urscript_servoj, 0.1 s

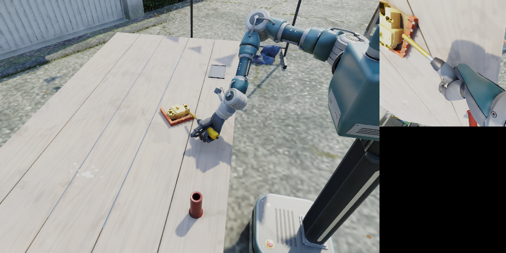R joints 92 36 -130 113 21 -38 -95, 554 -20 827, 81 55 -21, -15 -15 -98, 0, tips 14 46 122, 17 54 124, 6 42 75, -10 39 72, -22 38 70. Torso joints 663. Base. Camera 423 677 1538, 15 -71 -69, -98 -20 -1
servoj([1.6056, 0.6209, -2.2608, 1.9725, 0.3618, -0.6642, -1.6524])
rq_move(255)
set_thumb([0.014, 0.046, 0.122])
set_index([0.017, 0.054, 0.124])
set_middle([0.006, 0.042, 0.075])
set_ring([-0.010, 0.039, 0.072])
set_little([-0.022, 0.038, 0.070])
set_torso([0.663])
set_base([0.000, 0.000, 0.0000])

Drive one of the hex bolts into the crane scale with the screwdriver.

servoj([1.5564, 0.6590, -2.2572, 2.0102, 0.2914, -0.6936, -1.6377])
rq_move(254)
set_thumb([0.020, 0.072, 0.107])
set_index([0.023, 0.025, 0.108])
set_middle([0.006, 0.042, 0.071])
set_ring([-0.010, 0.040, 0.067])
set_little([-0.021, 0.039, 0.060])
set_torso([0.661])
